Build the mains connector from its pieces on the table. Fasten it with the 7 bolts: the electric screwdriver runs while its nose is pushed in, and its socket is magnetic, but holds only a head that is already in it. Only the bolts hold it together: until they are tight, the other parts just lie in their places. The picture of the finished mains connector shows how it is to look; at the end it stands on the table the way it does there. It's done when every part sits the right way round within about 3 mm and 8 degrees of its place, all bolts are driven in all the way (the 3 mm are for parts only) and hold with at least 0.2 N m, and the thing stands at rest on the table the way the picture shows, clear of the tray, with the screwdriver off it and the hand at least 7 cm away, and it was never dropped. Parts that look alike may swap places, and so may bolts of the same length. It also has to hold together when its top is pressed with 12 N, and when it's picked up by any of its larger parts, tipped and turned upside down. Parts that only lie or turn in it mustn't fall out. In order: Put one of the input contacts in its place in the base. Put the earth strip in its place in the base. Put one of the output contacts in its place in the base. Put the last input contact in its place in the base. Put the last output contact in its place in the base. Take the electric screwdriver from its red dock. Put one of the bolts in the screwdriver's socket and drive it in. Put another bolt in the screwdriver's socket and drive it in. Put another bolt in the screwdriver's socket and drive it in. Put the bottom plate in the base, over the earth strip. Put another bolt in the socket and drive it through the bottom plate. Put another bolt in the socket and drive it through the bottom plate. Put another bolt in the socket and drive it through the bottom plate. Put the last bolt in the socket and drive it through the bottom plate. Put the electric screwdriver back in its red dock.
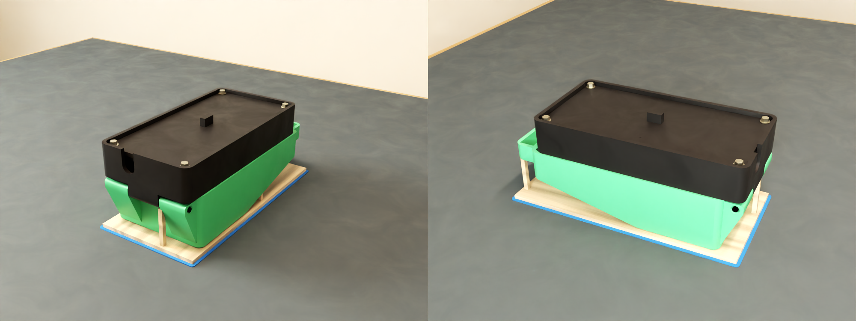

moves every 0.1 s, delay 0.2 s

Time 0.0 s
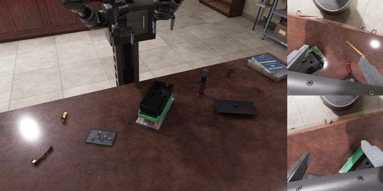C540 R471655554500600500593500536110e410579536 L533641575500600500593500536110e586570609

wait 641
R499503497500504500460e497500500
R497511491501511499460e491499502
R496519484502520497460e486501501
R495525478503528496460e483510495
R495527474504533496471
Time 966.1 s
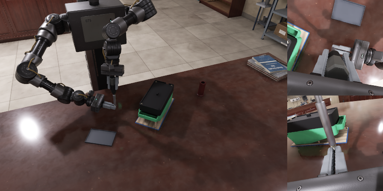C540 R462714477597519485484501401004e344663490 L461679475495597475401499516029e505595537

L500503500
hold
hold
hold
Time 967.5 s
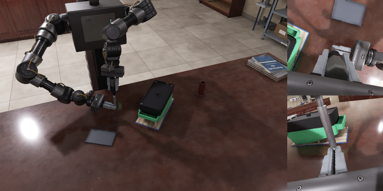C540 R462715477597520484484501401004e345663490 L461680475495597476401499516029e504596536

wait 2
L500500500
L500498500
L500497500
hold
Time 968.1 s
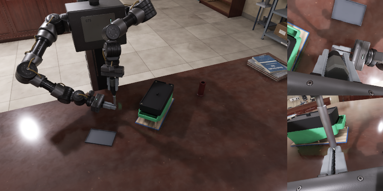C540 R462714477597520484484501401004e345663490 L461680475495597476401499516029e504596536

hold
R500500501500500500514
R500500501500500500505
hold
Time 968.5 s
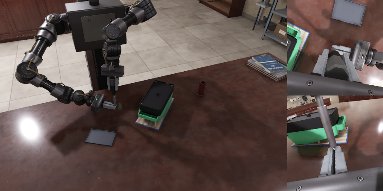C540 R462714477597519484484501401006e345663490 L461680475495597476401499516029e504596536

hold
L500498501
L499497501
L500496501
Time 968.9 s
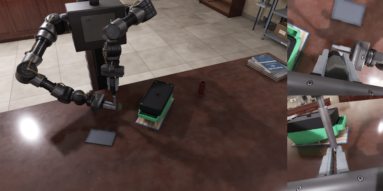C540 R462714477597519484484501401008e345663490 L461680475495597476401499516029e504596536

L500495501
L500493500
L500491500
L500490500
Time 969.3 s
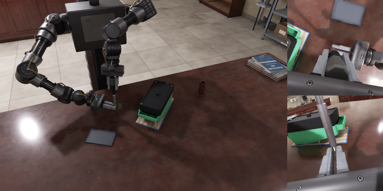C540 R462714477597519484484501401008e345663490 L461678475495597476401499516029e504595537

L500490501
L501491501
L501493501
hold
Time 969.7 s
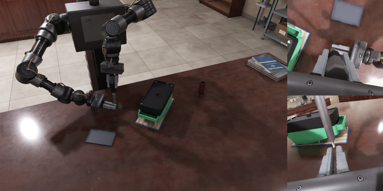C540 R462714477597519484484501401008e345663490 L461675475495597476401499516029e504593538

hold
hold
hold
hold
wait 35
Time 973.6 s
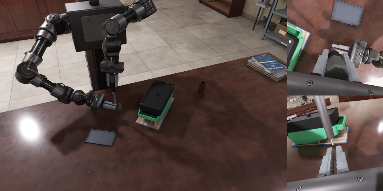C540 R462714477597519484484501401008e345663490 L461674475495597476401499516029e504592538

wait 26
R495498501500500501540 L502496500
R486496503501500501540e489490500 L505490499
R475492503506502504539 L511483498500499500500
R465489504513504510500 L518480497500497500500
R461486504519505515500 L524479496500496500500
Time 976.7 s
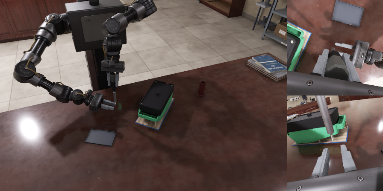C540 R457713478596522484483503401040e340659490 L464671474495597476401499515029e505590539

R461484504523507517500 L530480495500495500500
R463485504524509519500 L534480493500494499500
R465487505524511520500e485447500 L536481493500493499500
R466488504523513520500 L536481493500493500500e509492507
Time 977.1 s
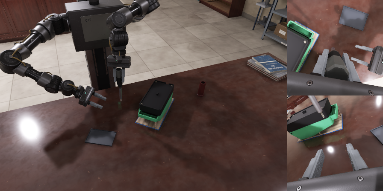C540 R442707479587547486471526408050e327641490 L475664472497597476400499509029e509587541

R467489503523515521500e497455501 L536485493500493500500
R467487502521516521500 L538487492500492500500e509494504
R466489504520517522500 L538493493500492500500
R465489504518519522500 L538497493500492500500
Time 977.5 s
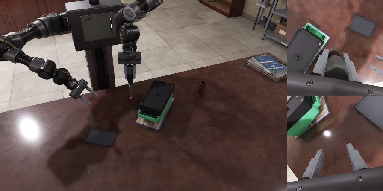C540 R429702481569572489446541427050e325623491 L489657469500597476400499499029e513584543

R466485504517520522500 L538497492500492499500
R465486505515521522500 L538504493500492500500
R464485504514522523500 L538507492499493500500
R461485503512522523500 L536509493499494500500
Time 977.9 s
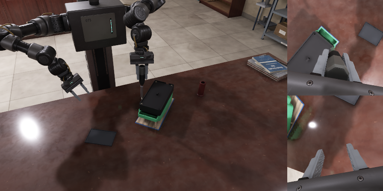C540 R415697483543590493418535454050e329609492 L504657466502597476401499488029e516586544

R459483504510522523500e518465505 L532510494500495499500
R458483505508521521500 L527510495500495499500
R461483506505519518500e507481505 L522510496
R468489504503514513500 L518510497499498500500
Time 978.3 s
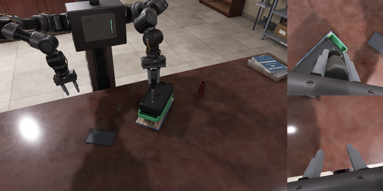C540 R399691484514599498402513485050e334596494 L518662463504597476402499480029e519591543

R479498502502508509500e500502499 L512510498
R489504501 L507509499500499500500
R496504501
hold
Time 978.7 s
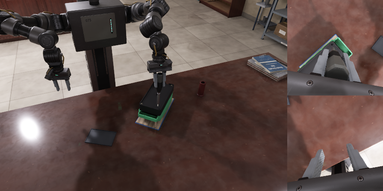C540 R390689485501600500400501498050e334596494 L523666462505597476402499478029e521594542

hold
hold
hold
hold
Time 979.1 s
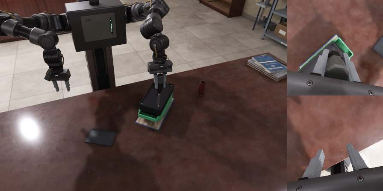C540 R390690485500600500400500498050e334596494 L523666462505597476402499478029e521595542

hold
hold
hold
hold
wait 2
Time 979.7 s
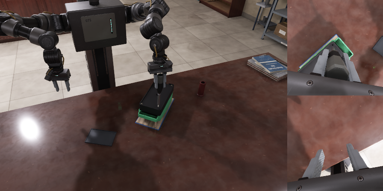C540 R390690485500600500400500498050e334596494 L523666462505597476402499478029e521595542

hold
hold
hold
hold
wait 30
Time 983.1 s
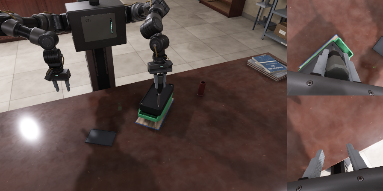C540 R390690485500600500400500498050e334596494 L523666462505597476402499478029e521595542

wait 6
L500500499
L501500498
L502501496
L503501495
L502501496
L501501498
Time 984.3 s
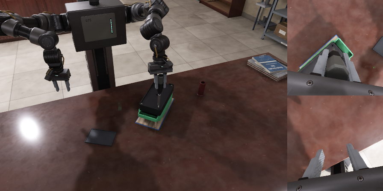C540 R390690485500600500400500498050e334596494 L524667461505597476402499478029e519596541

L500502500
L500502500
L500501500
L500501500
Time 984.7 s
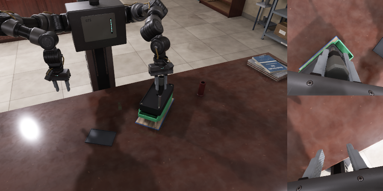C540 R390690485500600500400500498050e334596494 L524668460505597476402499478029e519597540

L500501501
L500502501
L500501501
L500501500
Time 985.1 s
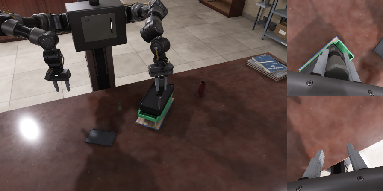C540 R390690485500600500400500498050e334596494 L524669460505597476402499478029e519598540

L500501500
L500502501
L499503501
L500502500
